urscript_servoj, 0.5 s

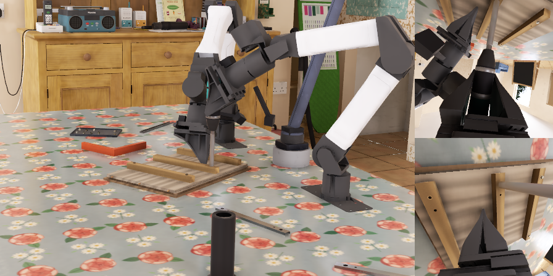R joints 51 1 132 23 93 103, 257 0 29, 30 30 -91, 72 55 42, 0. L joints 48 -32 133 21 88 0, 265 60 170, 53 -65 -54, 77 64 -2, 34. Camera 938 1542 473, -40 -89 -22, -92 40 2
servoj([0.8954, 0.0128, 2.2956, 0.3990, 1.6225, 1.7923]) # right
rq_move(255) # right
servoj([0.8459, -0.5501, 2.3249, 0.3691, 1.5381, 0.0014]) # left
rq_move(138) # left

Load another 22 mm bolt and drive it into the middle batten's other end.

servoj([0.8468, -0.5612, 2.3191, 0.3776, 1.5393, 0.0010]) # left
rq_move(172) # left
